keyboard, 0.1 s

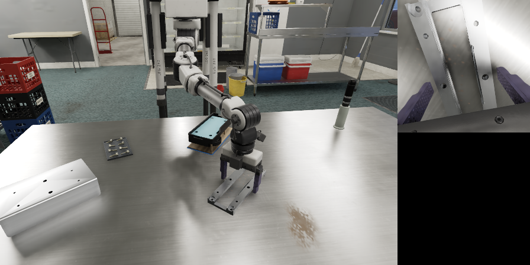R 125 495 595, 0 100 0, 80 0 -60, 102. Base. Camera 520, 0 47 88, 100 1 0

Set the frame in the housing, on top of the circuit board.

> x40
